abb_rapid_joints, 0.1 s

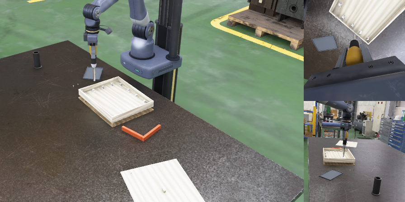R joints -15 28 76 1 76 -128, 510 120 227, 0 1 -100, 61 79 0, 36. Torso joints 430. Base. Camera 1514 1558 1062, -60 -59 -54, -73 68 5
MoveAbsJ [-14.6,28.1,75.7,0.5,76.0,-127.9], vmax, fine, tool0;
g_MoveTo 35.9;
Set_torso [430.0];
Set_base [0.0,0.0,0.0];

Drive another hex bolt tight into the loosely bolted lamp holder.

MoveAbsJ [-8.8,29.0,75.9,-0.1,75.1,-126.5], vmax, fine, tool0;
g_MoveTo 0.0;
Set_base [0.0,-0.1,0.0];
